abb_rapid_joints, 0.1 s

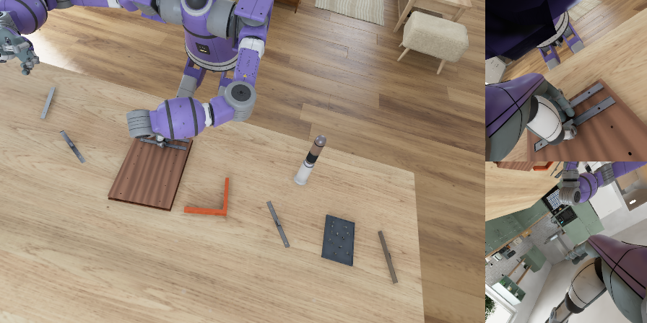R joints 83 81 -43 96 5 39 -20, 603 -322 348, 92 22 32, -20 98 -8, 96, tips 15 -12 123, 24 105 124, 6 106 125, -10 40 66. L joints 113 14 -86 72 113 -103 -112, 462 13 38, 0 0 -100, 99 12 0, 15, tips 15 -32 124, 24 -62 126, 6 -62 125, -10 -40 66. Torso joints 304. Base. Camera 1074 359 902, -59 -6 -81, -27 95 13
T_ROB_R: MoveAbsJ [82.6,80.7,-42.8,95.7,5.1,39.1,-19.5], vmax, fine, tool0;
T_ROB_R: g_MoveTo 96.0;
T_ROB_R: Set_thumb [15.1,-12.2,123.0];
T_ROB_R: Set_index [23.9,105.4,124.3];
T_ROB_R: Set_middle [5.9,106.2,125.3];
T_ROB_R: Set_ring [-10.1,40.0,66.1];
T_ROB_L: MoveAbsJ [112.5,14.1,-85.6,72.5,112.6,-102.9,-111.6], vmax, fine, tool0;
T_ROB_L: g_MoveTo 14.6;
T_ROB_L: Set_thumb [15.3,-32.0,124.1];
T_ROB_L: Set_index [24.2,-61.5,125.5];
T_ROB_L: Set_middle [6.2,-61.8,125.3];
T_ROB_L: Set_ring [-9.7,-40.1,65.6];
Set_torso [303.9];
Set_base [0.0,0.0,0.0];

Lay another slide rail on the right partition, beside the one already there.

T_ROB_R: MoveAbsJ [83.4,83.0,-49.2,90.3,23.3,23.0,-3.1], vmax, fine, tool0;
T_ROB_R: Set_thumb [14.9,-11.9,123.1];
T_ROB_R: Set_index [23.5,105.5,124.3];
T_ROB_R: Set_middle [5.4,106.2,125.3];
T_ROB_R: Set_ring [-10.2,39.9,66.2];
T_ROB_L: MoveAbsJ [112.8,14.1,-85.4,72.7,112.7,-103.1,-111.3], vmax, fine, tool0;
T_ROB_L: Set_thumb [15.3,-32.2,124.1];
T_ROB_L: Set_index [24.2,-60.8,125.5];
T_ROB_L: Set_middle [6.2,-62.3,125.4];
T_ROB_L: Set_ring [-9.8,-40.2,65.1];
Set_torso [301.4];
